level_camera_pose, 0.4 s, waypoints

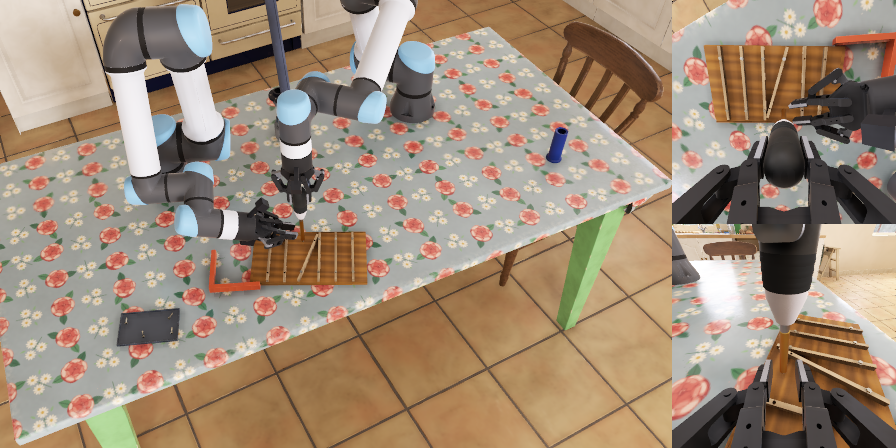R -150 1323 1204, 88 41 24, 26 -1 -97, 26. L -111 1199 1212, 0 100 -4, -100 0 -1, 35. Camera 2151, -1 73 68, 100 1 0
R463831551588541524526499403026 L472800553500600496400500499035

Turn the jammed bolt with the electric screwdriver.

L472800553500600496400500499025
